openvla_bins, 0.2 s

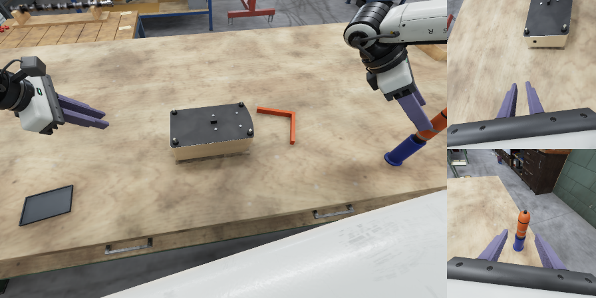R 465 -84 475, 74 58 34, -35 76 -54, 70. L -328 -78 535, 31 13 94, 47 84 -27, 22. Base. Head -16 55. Camera 1274, 0 -58 -82

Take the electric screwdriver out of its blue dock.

140 138 133 126 128 128 113 128 128 128 128 128 128 44 128 128 128 128 128
